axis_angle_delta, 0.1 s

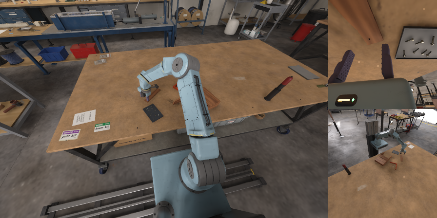R 611 184 40, -3 4 -100, -79 -61 0, 59. Base. Camera 13 170 675, 60 -12 -79, -20 -98 0

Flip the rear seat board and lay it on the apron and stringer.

position: 0.2 0.2 0.5; rotation: 0.00 -0.02 -1.00 15.9; gripper: 6.2
